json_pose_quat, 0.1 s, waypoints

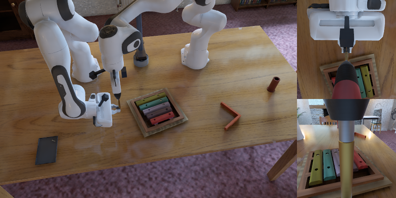R 455 -186 108, 1 99 -15, 100 -1 0, 2. L 455 -176 300, 0 0 -100, -100 0 0, 35. Camera 1261 -161 1137, -63 11 -77, 16 99 0
{"right": {"position": [0.455, -0.186, 0.108], "rotation": [0.460, -0.539, -0.533, -0.462], "gripper": 0.002}, "left": {"position": [0.455, -0.176, 0.300], "rotation": [0.000, 0.707, -0.707, -0.002], "gripper": 0.035}}

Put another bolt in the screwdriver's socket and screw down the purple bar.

{"right": {"position": [0.454, -0.186, 0.108], "gripper": 0.014}, "left": {"position": [0.456, -0.176, 0.300], "rotation": [0.004, 0.709, -0.705, -0.002], "gripper": 0.025}}
